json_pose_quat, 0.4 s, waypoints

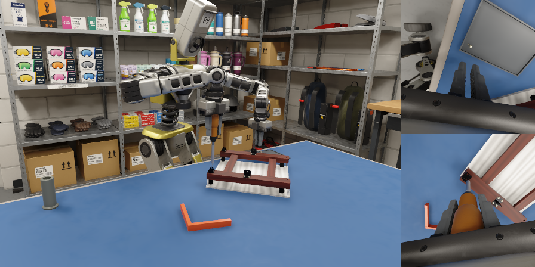R 424 -279 218, 0 0 -100, 26 97 0, 35. L 391 174 61, 0 1 -100, 98 -21 0, 10. Base. Camera 1036 -1170 507, -58 77 -26, 80 60 1
{"right": {"position": [0.424, -0.279, 0.218], "rotation": [0.000, -0.130, -0.992, -0.002], "gripper": 0.035}, "left": {"position": [0.391, 0.174, 0.061], "rotation": [0.003, -0.779, -0.627, -0.001], "gripper": 0.010}, "base": [0.000, 0.000, 0.000]}

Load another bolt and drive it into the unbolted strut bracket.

{"right": {"position": [0.424, -0.279, 0.219], "gripper": 0.000}, "left": {"position": [0.388, 0.185, 0.054], "rotation": [0.002, -0.944, -0.330, -0.001]}}
